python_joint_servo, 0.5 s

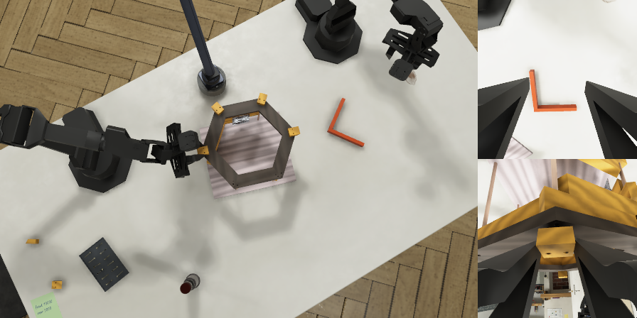R joints 51 -24 127 26 37 -37, 247 -156 216, 21 68 -70, -95 31 1, 23. L joints 0 -20 102 0 98 -60, 309 469 268, -1 -1 -100, 87 50 -1, 44. Camera 515 -192 1414, -16 10 -98, 50 87 0
right.servo_j([0.886, -0.411, 2.210, 0.460, 0.638, -0.644])
right.gripper.move(0.023)
left.servo_j([-0.002, -0.347, 1.779, 0.007, 1.718, -1.051])
left.gripper.move(0.044)

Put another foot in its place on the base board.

right.servo_j([0.895, -0.406, 2.221, 0.457, 0.620, -0.640])
right.gripper.move(0.019)
